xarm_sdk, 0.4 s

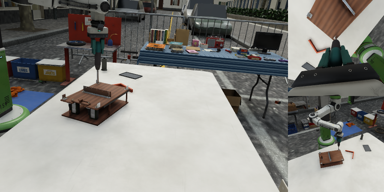R 674 -134 1017, -1 1 -100, -80 -60 0, 33. Base. Camera 1051 -1332 1266, -9 93 -36, 99 13 7
arm.set_servo_cartesian([673.6, -134.1, 1017.4, -179.9, 0.7, -53.3])
arm.set_gripper_position(297)
base.move(0.0, 0.0, 0.0)

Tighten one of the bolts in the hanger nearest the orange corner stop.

arm.set_servo_cartesian([673.7, -134.2, 1014.5, -180.0, 0.8, -53.3])
arm.set_gripper_position(0)
